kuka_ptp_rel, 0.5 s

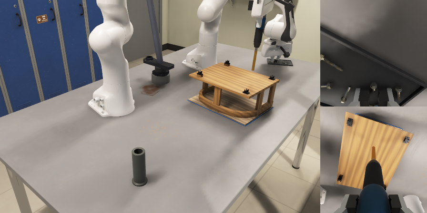R joints 25 3 16 108 -1 70 30, 500 9 380, 0 -1 -100, 18 -98 1, 34. L joints -18 28 -23 142 43 16 67, 357 694 15, 0 0 -100, -54 -84 0, 10. Camera 939 -1093 620, -58 67 -47, 76 65 0

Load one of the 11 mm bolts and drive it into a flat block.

R: PTP_REL {A1 5.91, A2 14.37, A3 2.81, A4 -19.61, A5 -4.85, A6 6.12, A7 8.94}
R: GRIP(0.3)
